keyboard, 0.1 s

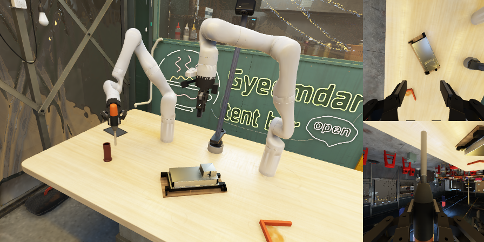R -291 450 921, 28 26 -92, 96 0 29, 34. L 108 312 804, 0 100 1, 27 -1 96, 66. Camera 1484, 3 42 91, 100 -8 0

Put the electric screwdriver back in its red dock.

R> a15 f2 w15 e3 x34
